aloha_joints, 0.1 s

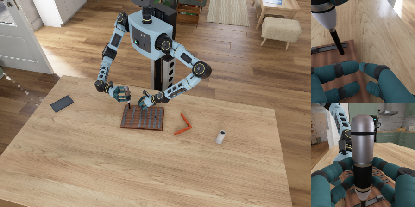R joints 42 0 -55 56 126 -68 -7, 418 187 159, -35 94 0, 94 35 0, 26, tips 19 -21 130, 19 21 130, -19 21 131, -19 -21 130. L joints 36 91 -85 122 159 -18 -23, 346 217 56, 35 -74 -58, -90 -43 0, 0, tips 1 0 132, 19 -13 105, -19 -13 106, -19 13 106. Torso joints 679. Base. Camera 895 972 1166, -44 -46 -77, -72 69 -1
[0.627, 1.594, -1.476, 2.133, 2.769, -0.315, -0.396, 0.00, 0.001, 0.000, 0.132, 0.019, -0.013, 0.105, -0.019, -0.013, 0.106, -0.019, 0.013, 0.106, 0.735, 0.001, -0.968, 0.971, 2.204, -1.180, -0.119, 0.23, 0.019, -0.021, 0.130, 0.019, 0.021, 0.130, -0.019, 0.021, 0.131, -0.019, -0.021, 0.130, 0.679, 0.000, 0.000, 0.000]

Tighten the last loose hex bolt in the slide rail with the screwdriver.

[0.628, 1.594, -1.477, 2.134, 2.768, -0.315, -0.395, 0.00, 0.001, 0.000, 0.132, 0.019, -0.013, 0.105, -0.019, -0.013, 0.106, -0.019, 0.013, 0.106, 0.596, -0.129, -0.638, 0.967, 1.828, -1.333, -0.041, 0.10, 0.019, -0.002, 0.123, 0.018, -0.010, 0.115, -0.020, -0.012, 0.114, -0.020, 0.010, 0.116, 0.679, 0.000, 0.000, 0.000]
